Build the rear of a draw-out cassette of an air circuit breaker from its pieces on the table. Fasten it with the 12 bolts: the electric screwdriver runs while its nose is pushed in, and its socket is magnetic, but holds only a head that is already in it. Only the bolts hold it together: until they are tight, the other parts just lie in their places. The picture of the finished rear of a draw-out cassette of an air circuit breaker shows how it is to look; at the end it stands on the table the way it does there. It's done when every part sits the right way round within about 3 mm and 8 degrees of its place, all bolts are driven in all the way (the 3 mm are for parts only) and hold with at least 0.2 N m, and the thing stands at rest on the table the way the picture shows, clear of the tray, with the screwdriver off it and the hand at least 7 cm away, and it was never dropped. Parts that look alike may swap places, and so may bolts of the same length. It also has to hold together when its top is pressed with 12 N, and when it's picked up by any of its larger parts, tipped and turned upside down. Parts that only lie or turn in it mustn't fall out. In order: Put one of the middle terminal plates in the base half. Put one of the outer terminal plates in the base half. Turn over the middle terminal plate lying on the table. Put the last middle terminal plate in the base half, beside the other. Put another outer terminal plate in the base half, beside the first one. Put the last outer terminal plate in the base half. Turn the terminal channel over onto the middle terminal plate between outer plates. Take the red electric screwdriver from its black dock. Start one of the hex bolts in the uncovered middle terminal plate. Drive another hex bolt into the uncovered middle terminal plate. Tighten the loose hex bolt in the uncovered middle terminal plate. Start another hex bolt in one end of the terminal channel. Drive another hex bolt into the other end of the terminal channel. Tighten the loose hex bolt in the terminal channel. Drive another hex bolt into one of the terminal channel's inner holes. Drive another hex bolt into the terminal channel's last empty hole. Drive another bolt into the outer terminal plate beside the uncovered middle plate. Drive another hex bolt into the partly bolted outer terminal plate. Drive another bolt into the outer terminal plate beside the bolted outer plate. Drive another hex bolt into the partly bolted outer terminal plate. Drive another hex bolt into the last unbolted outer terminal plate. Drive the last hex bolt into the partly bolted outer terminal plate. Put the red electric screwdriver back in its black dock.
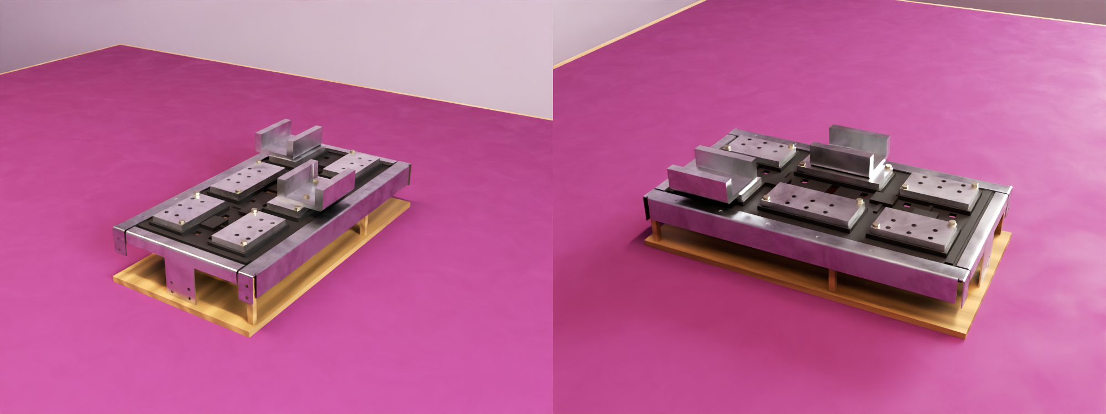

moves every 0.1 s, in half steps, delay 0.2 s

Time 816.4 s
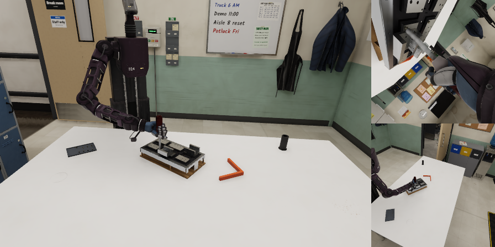C524 R478629490571505430569517571000t531555586i516529561m505527561r493523558l483523558e374599528

R501506504
R500508502
R500508502
Rt498504498
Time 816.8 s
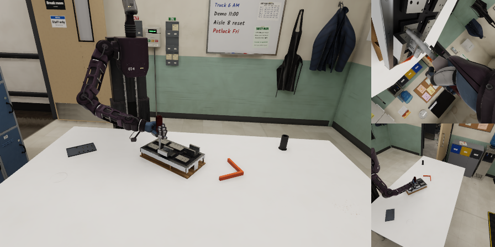C524 R478629490571505430569517571000t531555586i516529561m505527561r493523558l483523558e374599528

Rr498513489
hold
R499506504
hold
